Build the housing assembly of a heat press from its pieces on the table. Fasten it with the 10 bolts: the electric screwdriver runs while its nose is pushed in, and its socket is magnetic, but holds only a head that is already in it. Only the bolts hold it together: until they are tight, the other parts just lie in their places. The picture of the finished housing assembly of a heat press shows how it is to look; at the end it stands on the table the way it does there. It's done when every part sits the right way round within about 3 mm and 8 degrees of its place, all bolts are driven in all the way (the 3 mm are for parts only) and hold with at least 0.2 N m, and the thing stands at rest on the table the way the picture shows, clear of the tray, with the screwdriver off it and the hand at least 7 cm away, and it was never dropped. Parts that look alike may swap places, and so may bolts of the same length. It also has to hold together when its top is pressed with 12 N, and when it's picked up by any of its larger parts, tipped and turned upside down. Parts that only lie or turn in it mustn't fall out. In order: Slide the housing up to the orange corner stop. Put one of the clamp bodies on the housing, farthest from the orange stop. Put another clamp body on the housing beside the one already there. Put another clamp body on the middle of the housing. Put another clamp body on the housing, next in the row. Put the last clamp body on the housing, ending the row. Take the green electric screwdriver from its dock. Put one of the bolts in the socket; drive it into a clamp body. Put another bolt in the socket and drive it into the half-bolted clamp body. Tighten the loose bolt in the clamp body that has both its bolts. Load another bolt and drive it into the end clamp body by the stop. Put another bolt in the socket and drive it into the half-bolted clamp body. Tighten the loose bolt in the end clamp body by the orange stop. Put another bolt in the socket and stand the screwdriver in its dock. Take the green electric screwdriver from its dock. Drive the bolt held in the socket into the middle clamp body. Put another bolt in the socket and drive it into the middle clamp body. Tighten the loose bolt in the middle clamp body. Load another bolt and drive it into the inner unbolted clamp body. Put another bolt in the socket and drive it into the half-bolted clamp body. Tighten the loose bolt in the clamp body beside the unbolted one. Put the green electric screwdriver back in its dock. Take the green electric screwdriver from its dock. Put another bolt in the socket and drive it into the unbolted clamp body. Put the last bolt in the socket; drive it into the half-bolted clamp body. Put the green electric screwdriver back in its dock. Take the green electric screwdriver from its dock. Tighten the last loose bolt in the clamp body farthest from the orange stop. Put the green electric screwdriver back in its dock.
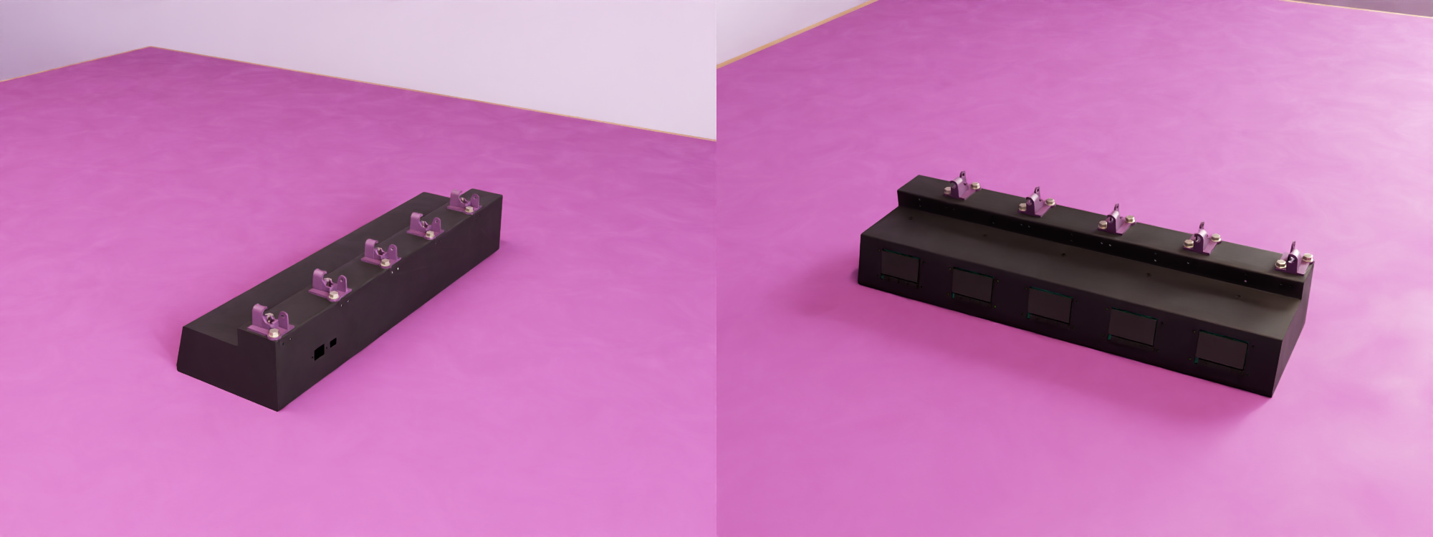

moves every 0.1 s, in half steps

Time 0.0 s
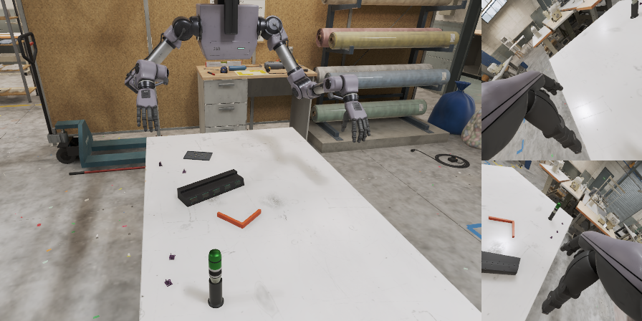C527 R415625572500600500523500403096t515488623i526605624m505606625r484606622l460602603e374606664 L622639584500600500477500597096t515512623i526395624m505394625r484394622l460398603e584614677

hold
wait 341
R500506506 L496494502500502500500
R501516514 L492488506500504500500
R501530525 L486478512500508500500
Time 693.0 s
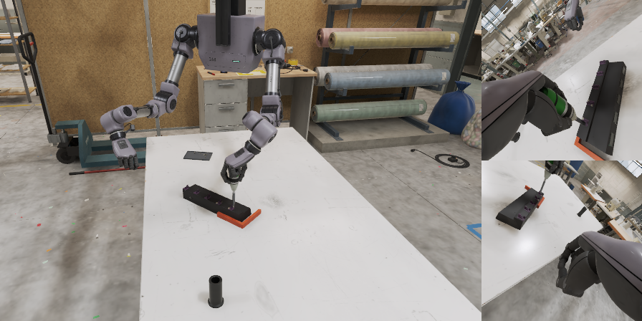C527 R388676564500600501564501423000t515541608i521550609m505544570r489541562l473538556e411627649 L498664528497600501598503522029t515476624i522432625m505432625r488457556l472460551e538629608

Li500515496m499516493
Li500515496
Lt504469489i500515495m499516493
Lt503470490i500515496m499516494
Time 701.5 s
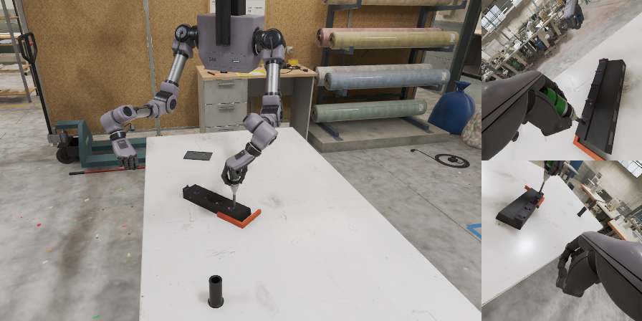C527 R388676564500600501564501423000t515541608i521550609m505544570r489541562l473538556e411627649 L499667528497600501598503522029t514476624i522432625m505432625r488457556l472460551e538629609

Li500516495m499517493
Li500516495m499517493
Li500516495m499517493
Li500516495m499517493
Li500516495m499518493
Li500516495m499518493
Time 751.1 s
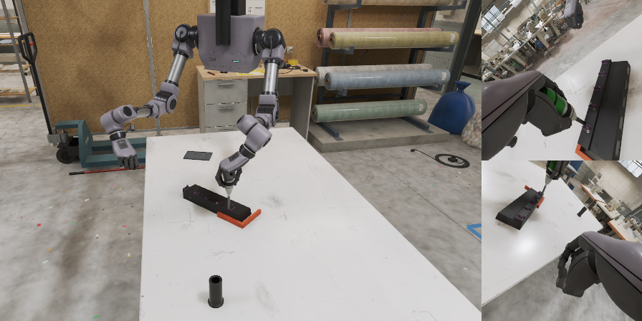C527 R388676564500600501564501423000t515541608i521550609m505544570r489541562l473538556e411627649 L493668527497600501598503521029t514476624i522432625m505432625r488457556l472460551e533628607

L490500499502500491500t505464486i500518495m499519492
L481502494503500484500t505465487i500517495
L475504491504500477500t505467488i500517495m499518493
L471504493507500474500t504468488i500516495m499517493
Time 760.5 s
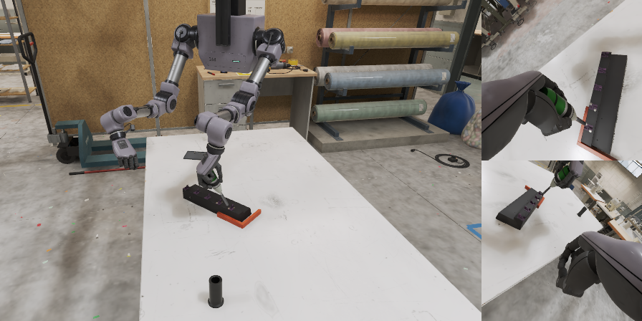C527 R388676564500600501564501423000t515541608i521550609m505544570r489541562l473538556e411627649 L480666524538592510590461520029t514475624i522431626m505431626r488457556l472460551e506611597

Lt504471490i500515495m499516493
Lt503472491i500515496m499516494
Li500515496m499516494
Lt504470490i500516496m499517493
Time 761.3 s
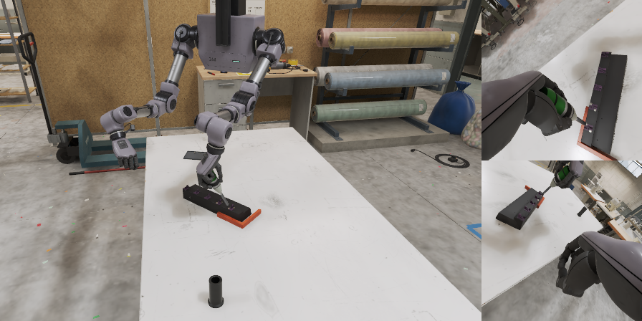C527 R388676564500600501564501423000t515541608i521550609m505544570r489541562l473538556e411627649 L480666524538592510590461520029t514475624i522431625m505431626r488457556l472460551e506611597

Li500515495m499517493
Lt504466488i500518495m499519492
Lt505464486i499519494m499520491
Li500519494
Lt505466487i500518495m499519492
Lt504466487i500518495m499519492
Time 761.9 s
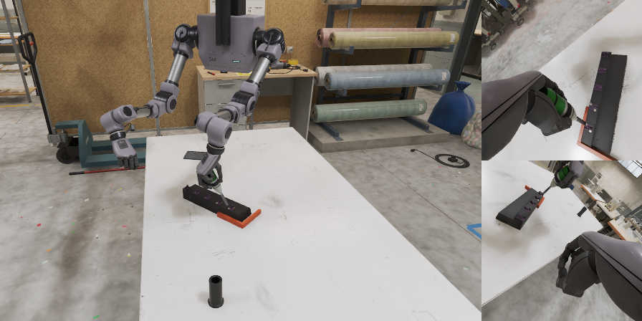C527 R388676564500600501564501423000t515541608i521550609m505544570r489541562l473538556e411627649 L480666524538592510590461520029t515475624i522431625m505432625r488457556l472460551e506611597

Lt504467488i500517495m499518492
Lt504468488i500517494m499518492
R500500500 Lt504469489i500517495m499518493
R500500506500504500500t501499500i500501500m500500501r500499501l500500501 L499492499i500516495m499517493
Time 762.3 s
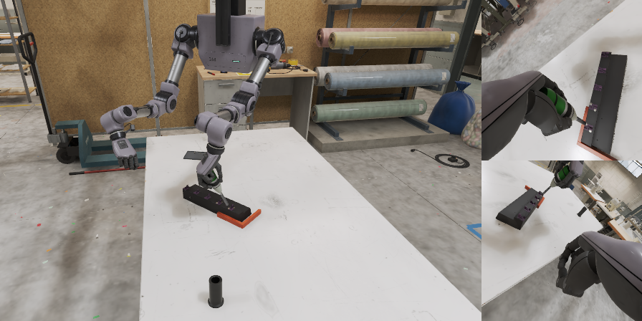C527 R388676564500600501564501423000t515541608i521550609m505544570r489541562l473538556e411627649 L480666524538592510590461520029t515476624i522432625m505432625r488457556l472460551e506611597

R499500513500512500500t500497500i500505500m500500503r500499503l500500502 L497484500t504468488i500517495m499518493
R497502527501520501500t500495500i500507500m500500504r500499504l500500503 L497474500i500517495m499518493
R499504540500528503500 L499468499501502501500i500517495m499518493
R501506547499532501500t500497500 L497466497502504504500i500517495m499518492
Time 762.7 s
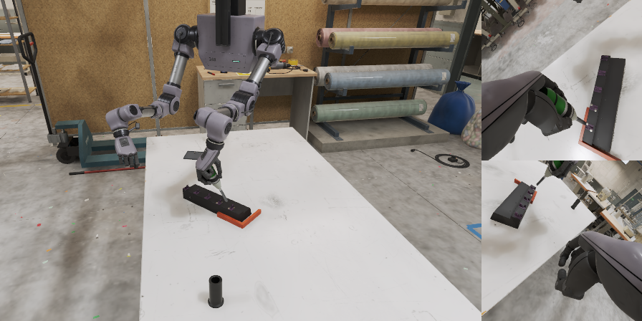C527 R388676571499600501550501413000t515537608i522556609m505544574r489540566l473538559e413632657 L479660524537592510590462519029t515475624i522431625m505432626r488457556l472460551e505611597

R500506551499536501500 L494464497502504507500i500517495m499518492
R498506552501538501500 L489468501501506511500i500517495m499518492
R498504552501538501500 L486470501499508513500i500517495
R498504550500536503500 L486472501502510513500i500517495m499518493
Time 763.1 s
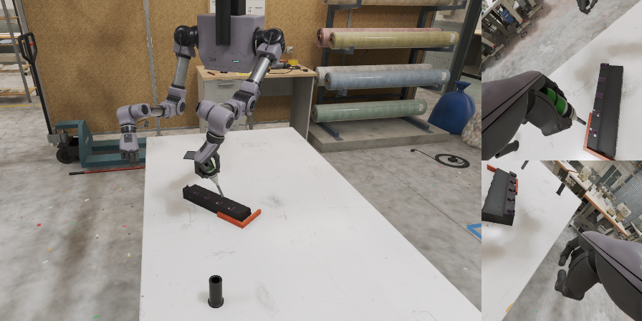C527 R388677582498600501524502403000t515536608i522557609m505544574r489540566l473538559e418638672 L477654524530595509594469514029t515475624i522431625m505432625r488457556l472460551e506610596

R498504552500538503500 L486472498504510514500i500517495m499518493
R497504551501538501500 L487472496501510514500i500517495
R496504553501538501500 L487474499501510514500i500517495m499518492
R493504553502538504500 L484476499502510515500i500517495m499518492
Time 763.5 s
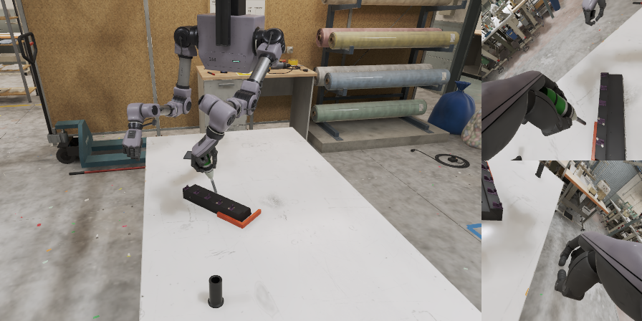C527 R387678594497600503495503400000t515536608i522557609m505544574r489540566l473538559e424641685 L473649524520598508598479506029t515475624i522432625m505432625r488457556l472460551e507609594

R494504548500536503500 L484476499502508515500i500517495
R496504550501536501500 L484472499501508514500i500517495
R497502551501538501500 L483472501501510514500i500517495m499518493
R497504551500538503500 L484474499502510515500i500517495m499518493
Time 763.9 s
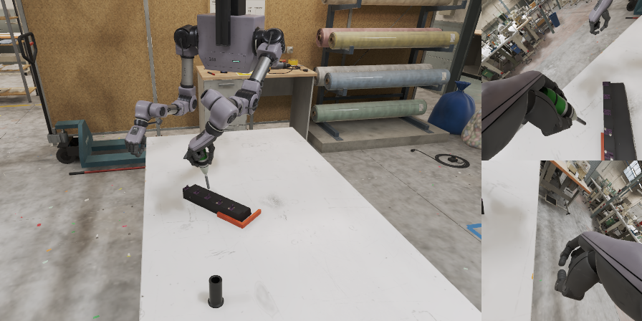C527 R386678605497600504467503406000t515536608i522557609m505544574r489540566l473538559e431641695 L469644524510599508600490499029t515475624i522432625m505432625r488457556l472460551e508608592

R497508551502538504500 L486472498502510515500i500517495
R498510552503536503500 L486472498502508513500i500517495m499518492
R497508551501536501500 L483474498502508513500i500517495m499518492
R496506550500538503500 L483476498502510515500i500517495
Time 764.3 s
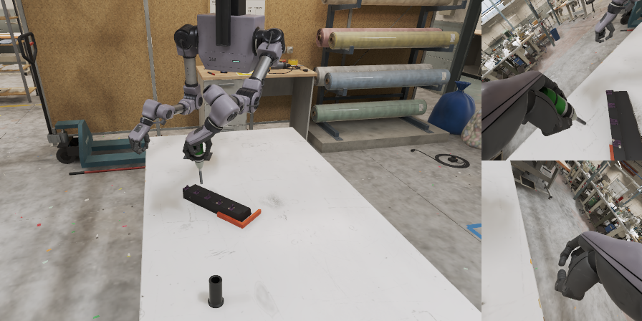C527 R385680617497600505442502419000t515536608i522557609m505544574r489540566l473538559e438640704 L465638524500600509600501492029t515476624i522432625m505432625r488457556l472460551e509606590

R495506547500538503500 L484476499502510515500i500517495
R497506548500536503500 L487474499501510514500i500517495m499518493
R496506550503536503500 L487474499501508514500i500517495m499518493
R497504551503538503500 L487474499501508514500i500517495m499518493
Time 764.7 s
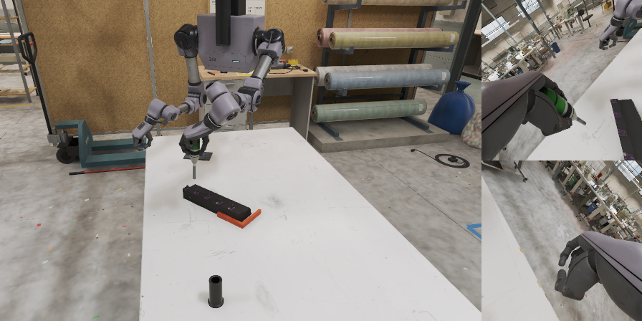C527 R384681628497600507421502438000t515536608i522557609m505544574r489540566l473538559e443639710 L462633524490599511598512485029t515476624i522432625m505432625r488457556l472460551e511603588

R497504551500538503500 L489476498501510514500i500517495
R496504553500538503500 L486476498502510515500i500516495
R494504551501538501500 L484476499504510514500t504468489i500516496m499517493
R496504550503536503500 L484474499501508514500i500516496m499517493
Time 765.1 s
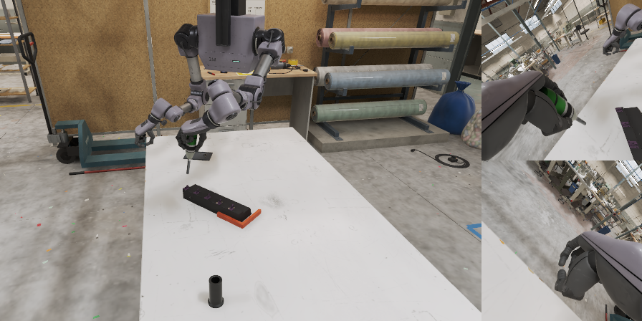C527 R383682639497600508407500463000t515536608i522557609m505544574r489540566l473538559e446637715 L459628524480597513595522478029t515476624i522432626m505432626r488457556l472460551e512600585

R497506551503538503500 L483472498501508514500i500516496m499517493
R500508551501538501500 L484474499502510515500t504470489i500516495m499517493
R498508550500536503500 L486476498502510515500t503471491i500515496m499516494
R497506551500536503500 L487476499501510514500t503473491i500514496m499515494
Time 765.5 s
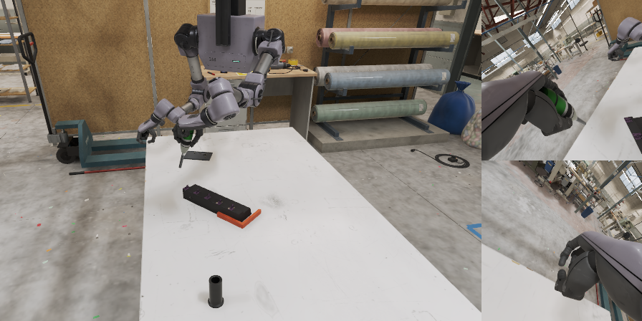C527 R383683650498600509400499491000t515536608i522557609m505544574r489540566l473538559e448635720 L455623524471594516590533471029t515476624i522432626m505432625r488457556l472460551e512596582

R497506551501538501500 L487474499501510514500i500513496m499514494
R496504550501538501500 L487474499502508515500i500513496m499514494
R497504551503536503500 L487474496504508514500i500513496m499514494
R498504550503534503500 L486478498502508513500t504468488i500515495m499516493
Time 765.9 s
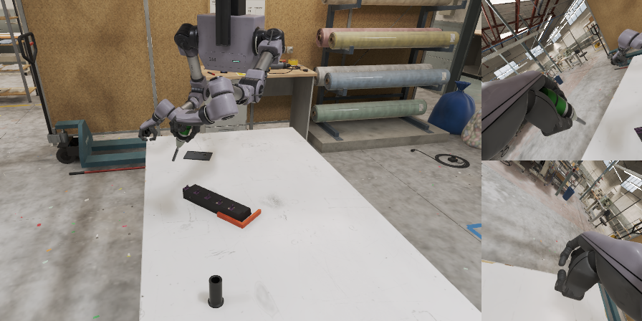C527 R382684662499599510402497518000t515536608i522557609m505544574r489540566l473538559e446634724 L452618524462590520584543466029t515476624i522432625m505432625r488457556l472460551e512591580

R497504543501530501500 L486480498501508511500t504465487i500516495m499517493
R497502530501522501500 L490484496500506508500i500517495m499518493
R498502520500514500500 L494488497500504506500t504463485i500518494m499518492
R500502508500508500500 Lt504464486i500517495
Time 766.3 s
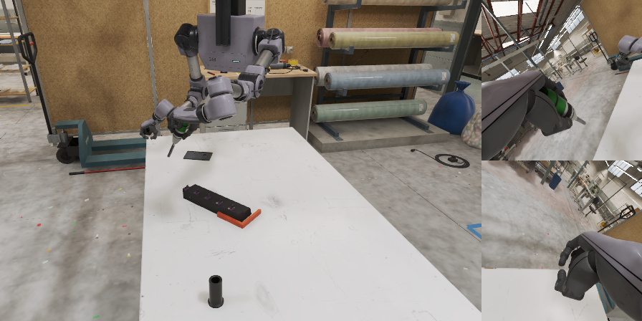C527 R382685668500600510406497533000t515536608i522557609m505544574r489540566l473538559e444633727 L449615524458588522580547463029t515476624i522432625m505432625r488457556l472460551e512586577

Lt504466487i500516495m499517493
Lt504467488i500516495m499517493
Lt504468488i500515495m499516493
Lt504469489i500515496m499515494
Li500514496m499515494
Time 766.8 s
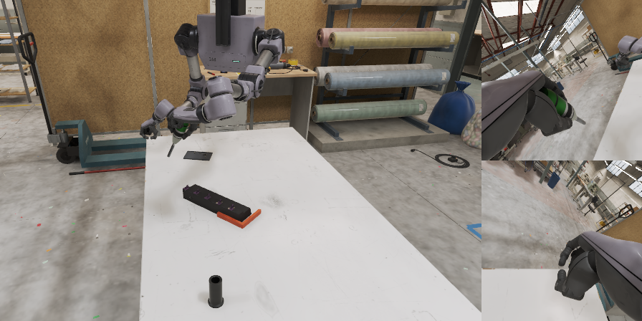C527 R382685668500599510406496534000t515536608i522557609m505544574r489540566l473538559e444633727 L449615524458588522580547463029t515476624i522432625m505433625r488457556l472460551e512586577

Li500514496m499515494
Lt503470490i500514496m499515494 B498500502
Li500514496m499515494 B493501509
Li500514496m499515494 B485503520
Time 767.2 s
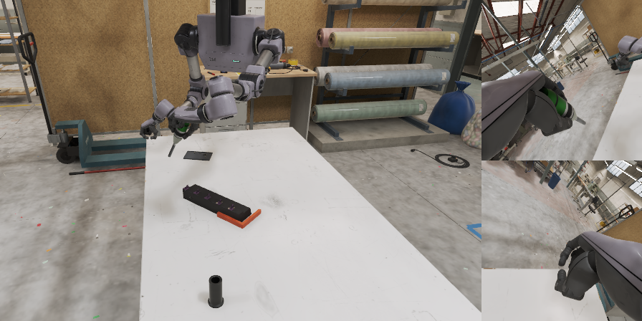C527 R382685668500599510406496533000t515536608i522557609m505544574r489540566l473538559e444633727 L451615524458588521580547464029t515476624i522432625m505432625r488457556l472460551e513586579

Li500514496m499515494 B476505531
Li500514496m499515494 B467506541
Li500514496m499515494 B460506550
Li500514496m499515494 B453506559
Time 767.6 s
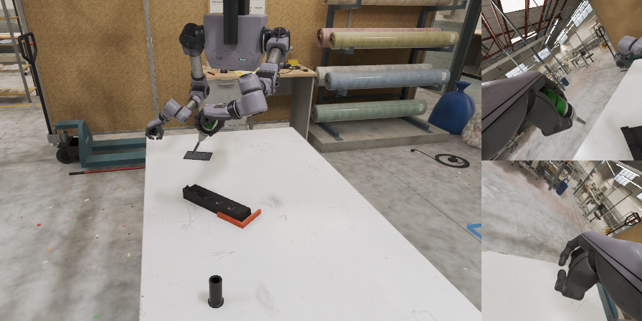C527 R391685667498599510402496521000t515536608i522557609m505544574r489540566l473538559e446633733 L476615532456588516584547473029t515476624i522432625m505432625r488457556l472460551e531586594

Li500514496m499515494 B447507567
Li500514496m499515494 B443508573
Li500514496m499514494 B441508576
Li500514496m499514494 B439508578
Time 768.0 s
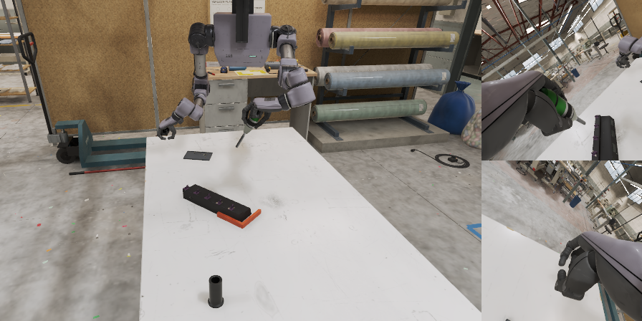C527 R407685668496599510400496500000t515536608i522557609m505544574r489540566l473538559e446633744 L520615555453588506588547492029t515476624i522432625m505432625r488457556l472460551e560586627

Li500514496m499515494 B439507578
Li500514496m499515494 B439507578
Li500514496m499515494 B439508577
Li500514496m499515494 B444508571
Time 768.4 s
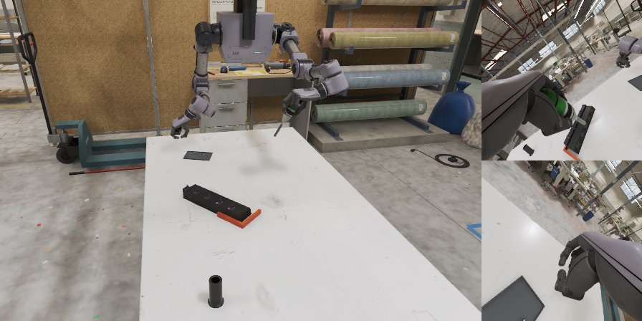C527 R423685674494599509403496477000t515536608i522557609m505544574r489540566l473538559e443633756 L559615589453588495587547513029t515476624i522432625m505432625r488457556l472460551e581586668

Li500514496m499515494 B447507568
Li500514496m499514494 B454506559
Li500514496m499514494 B460506551
Li500514496m499514494 B468505541
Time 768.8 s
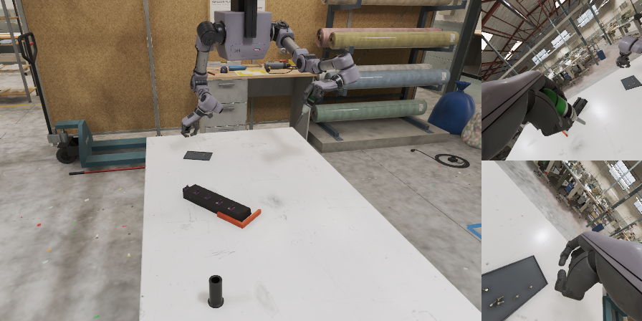C527 R435685680492599508409496459000t515536608i522557609m505544574r489540566l473538559e439633765 L583615622455588486583547529029t515476624i522432625m505432625r488457556l472460551e591586704

Li500514496m499515494 B475504532
Li500514496m499515494 B483503522
Li500514496m499515494 B492502511
R501498496 Li500514496m499514494
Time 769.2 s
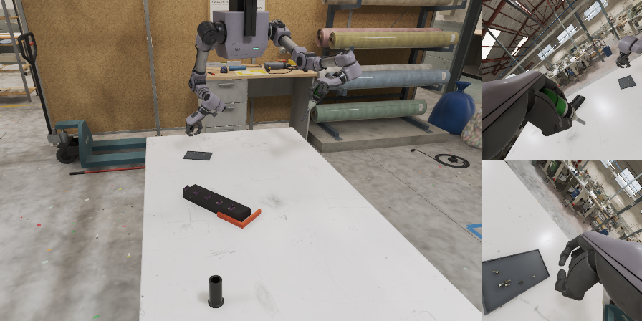C527 R439685683492599507412496453000t515536608i522557609m505544574r489540566l473538559e437633768 L591615636456588483581547535029t515476624i522432625m505432625r488457556l472460551e593586718

Li500514496m499514494
Li500514496m499514494
Li500514496m499515494
Li500514496m499515494
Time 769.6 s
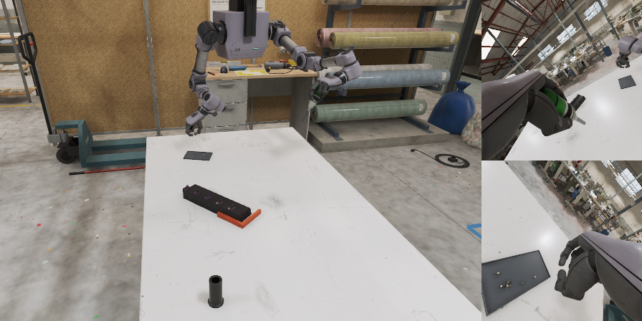C527 R439685682492599507412496453000t515536608i522557609m505544574r489540566l473538559e437633768 L591615635456588483581547535029t515476624i522432625m505432625r488457556l472460551e593586718

Li500514496m499515494
Li500514496m499514494
Li500514496m499514494
Li500514496m499514494
Li500514496m499515494
Li500514496m499515494
Li500514496m499514494
Li500514496m499514494
Li500514496m499514494
Li500514496m499514494
Li500514496m499514494
Li500514496m499514494
Li500514496m499514494
Li500514496m499515494
Lt503469489i500514496m499515494
Li500514496m499514494
Li500514496m499514494
R500506500 Li500514496m499515494
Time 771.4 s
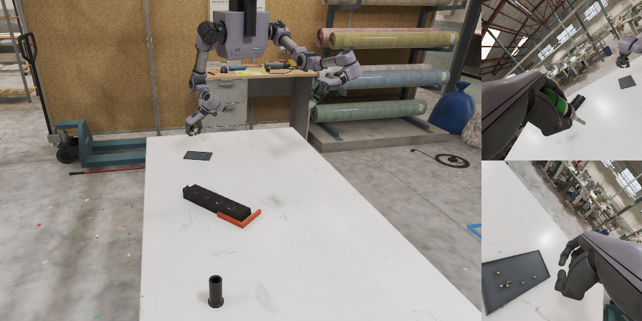C527 R439685682492599507412496453000t515536608i522557609m505544574r489540566l473538559e437633768 L591615636456588483581547535029t514476624i522432625m505432625r488457556l472460551e593586718

R499516499 Li500514496m499515494
R499532499 Lt504468489i500514496m499515494
R498548496 Li500514496m499515494
R500558497 Li500514496m499515494
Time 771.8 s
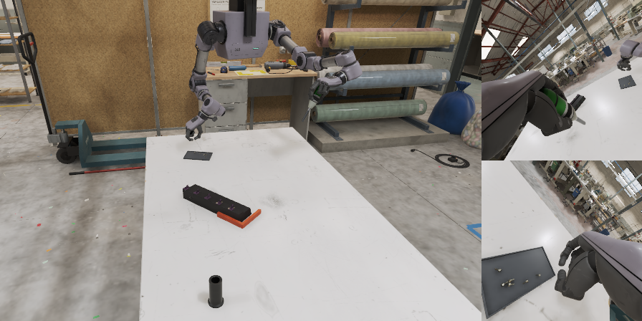C527 R439693682492599507412496453000t515536608i522557609m505544574r489540566l473538559e437633767 L591615636456588483581547535029t515476624i522432625m505432625r488457556l472460551e593586718

R499558499 Li500514496m499515494
R499548501 Lt503469489i500514496m499515494
R500534500 Li500514496m499515494
R501520499500502500500 Li500514496m499515494
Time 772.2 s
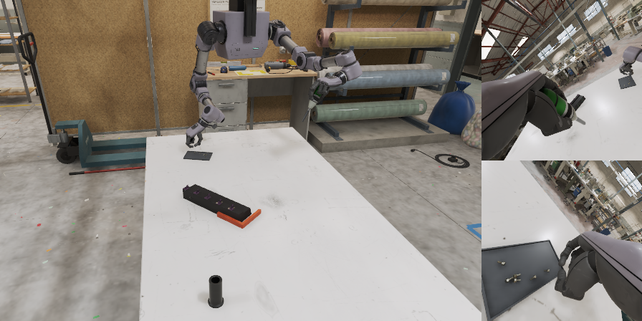C527 R438703682492599507412496453000t515536608i522557609m505544574r489540566l473538559e439634766 L591615636456588483581547535029t514476624i522432625m505432625r488457556l472460551e593586718

Li500514496m499515494
Li500514496m499515494
Li500514496m499515494
Lt504469489i500514496m499515494
Li500514496m499515494
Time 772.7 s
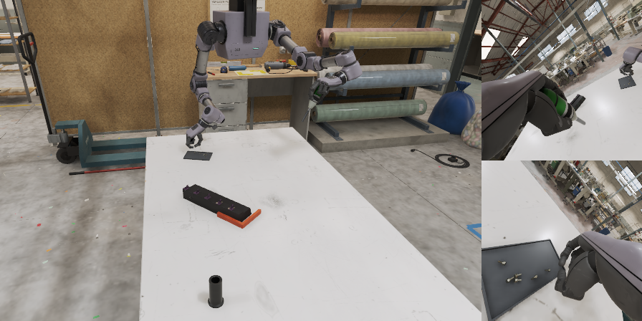C527 R438703682492599507412496454000t515536608i522557609m505544574r489540566l473538559e439634765 L591615636456588483581547535029t515476624i522432625m505432625r488457556l472460551e593586718

Li500514496m499515494
Li500514496m499515494
Li500514496m499515494
Li500514496m499515494
Li500514496m499515494
R500500500 Li500514496m499515494
Li500514496m499515494
Li500514496m499515494
Li500514496m499515494
R501502499 Li500514496m499515494
R503508494 Li500514496m499515494
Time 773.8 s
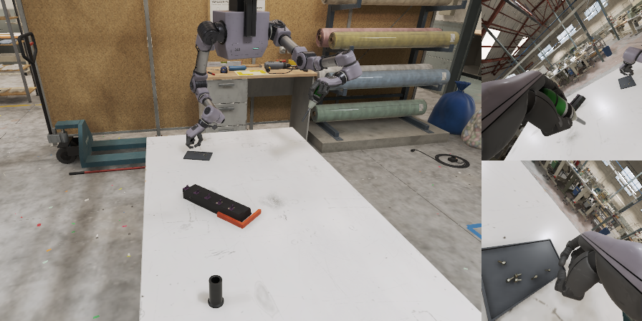C527 R438703682492599507412496453000t515536608i522557609m505544574r489540566l473538559e439634765 L591615636456588483581547535029t515476624i522432625m505432625r488457556l472460551e593586718

R505516491 Li500514496m499515494
R508522488 Li500514496m499515494
R511524488 Li500514496m499515494
R510524492 Li500514496m499515494
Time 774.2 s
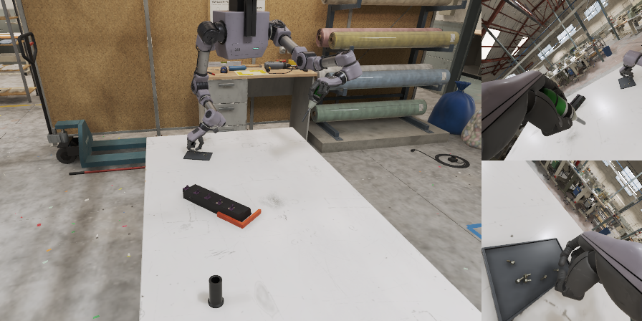C527 R440708680492599507412496454000t515536608i522557609m505544574r489540566l473538559e441636763 L591615636456588483581547535029t515476624i522432625m505432625r488457556l472460551e593586718

R507518495 Li500514496m499515494
R501512499 Li500514496m499515494
Li500514496m499515494
R500502500 Li500514496m499515494
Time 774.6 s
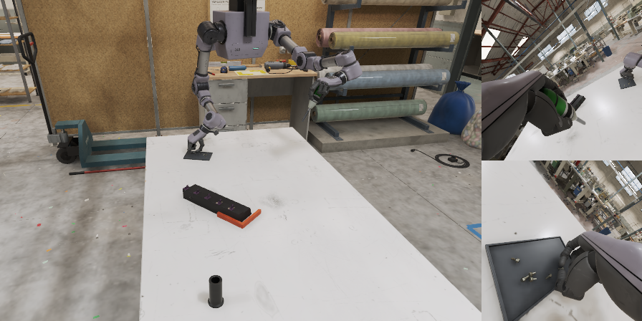C527 R441710680492599507412496453000t515536608i522557609m505544574r489540566l473538559e442636761 L591615636456588483581547535029t515476624i522432625m505432625r488457556l472460551e593586718

Li500514496m499515494
Li500514496m499515494
Li500514496m499515494
Li500514496m499515494
Li500514496m499515494
Li500514496m499515494
Li500514496m499515494
Li500514496m499515494
R500502500 Li500514496m499515494
Li500514496m499515494
R500502500 Li500514496m499515494
R500502500 Li500514496m499515494
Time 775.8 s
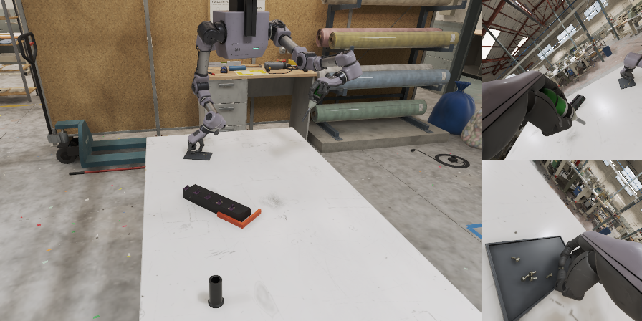C527 R441711680492599507412496454000t515536608i522557609m505544574r489540566l473538559e442636761 L591615636456588483581547535029t515476624i522432625m505432625r488457556l472460551e593586718

R500502500 Li500514496m499515494
R501502499 Li500514496m499515494
R501502499 Li500514496m499515494
R501504499 Li500514496m499515494
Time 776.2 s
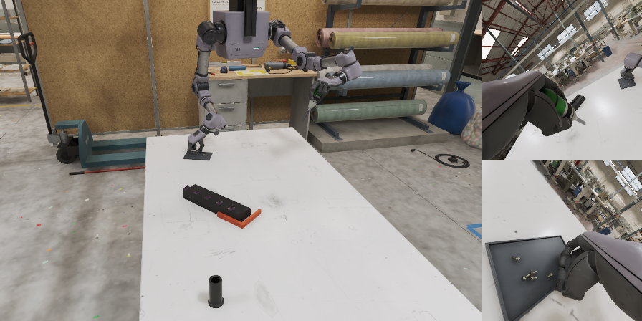C527 R441711680492599507412496453000t515536608i522557609m505544574r489540566l473538559e442636761 L591615636456588483581547535029t515476624i522432625m505432625r488457556l472460551e593586718

Li500514496m499515494
R500500500 Li500514496m499515494
Rt501499501i500501501 Li500514496m499515494
Li500514496m499515494
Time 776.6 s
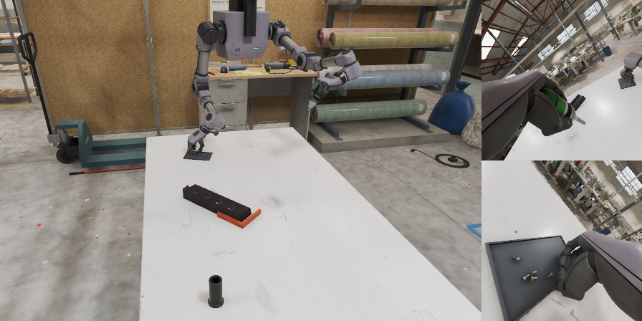C527 R441711680492599507412496453000t515536608i522557609m505544574r489540566l473538559e442636761 L591615636456588483581547535029t515476624i522432625m505432625r488457556l472460551e593586718

Rt501499502 Li500514496m499515494
Li500514496m499515494
Li500514496m499515494
Rt500499501 Li500514496m499515494
Li500514496m499515494
Li500514496m499515494
R501502499 Li500514496m499515494
Li500514496m499515494
Rt500501501i500498500 Li500514496m499515494
Rt500504500i500495500 Li500514496m499515494
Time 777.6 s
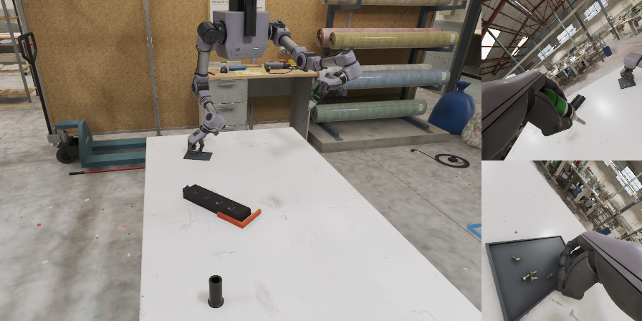C527 R441711680492599507412496453000t515537608i522556610m505544574r489540566l473538559e442636761 L591615636456588483581547535029t515476624i522432625m505432625r488457556l472460551e593586718

Li500514496m499515494
Rt500504500i500495500 Li500514496m499515494
Rt500504500i500496500 Li500514496m499515494
Rt500501500i500499500 Li500514496m499515494
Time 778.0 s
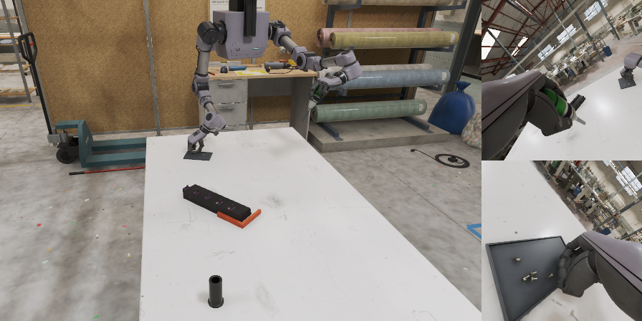C527 R441711679492599507412496453000t515540609i521552610m505544574r489540566l473538559e442636761 L591615636456588483581547535029t515476624i522432625m505432625r488457556l472460551e593586718

Rt501501498i500498498m500500499r500500499l500500499 Li500514496m499515494
Rm500500497r500500497l500500498 Li500514496m499515494
Rt501502499i500497499 Li500514496m499515494
Rm500500497r500500497l500500498 Li500514496m499515494
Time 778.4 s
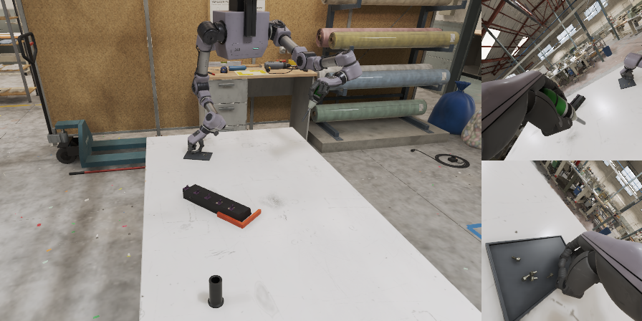C527 R441711680492599507412496453000t515540608i521551609m505544572r489540563l473538558e442636761 L591615636456588483581547535029t515476624i522432625m505432625r488457556l472460551e593586718

Rt501504499i500496499m500500497r500501498l500500498 Li500514496m499515494
Rt501505498i500496498m500500497r500501498l500500498 Li500514496m499515494
R500498500m500500497r500501498l500500498 Li500514496m499515494
R500492500r500501498l500501498 Li500514496m499515494
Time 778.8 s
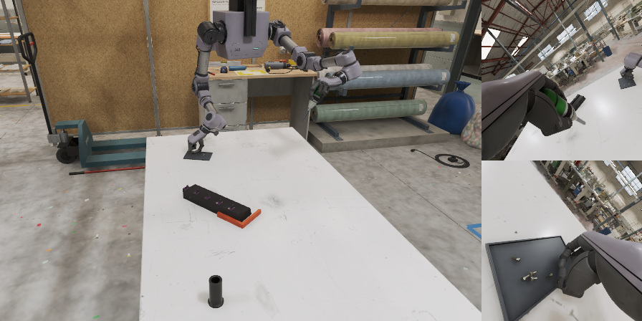C527 R441711680492599507412496453000t515540608i521551610m505544568r488541560l473538555e442636761 L591615636456588483581547535029t515476624i522432625m505432625r488457556l472460551e593586718

R500486500m500500498 Li500514496m499515494
R500482500 Li500514496m499515494
R500478500 Li500514496m499515494
R500478500 Li500514496m499515494
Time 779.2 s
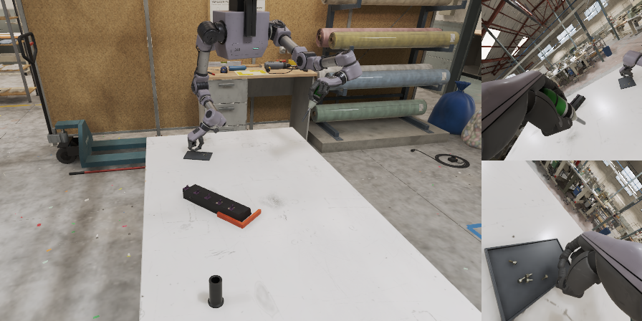C527 R441706680492599507412496453000t515540608i521551610m505544566r488542560l473539554e442636762 L591615636456588483581547535029t515476624i522432625m505432625r488457556l472460551e593586718

R500480497 Li500514496m499515494
R500486497 Lt503468488i500514496m499514494
R500492497 Li500514496m499514494
Li500514496m499515494
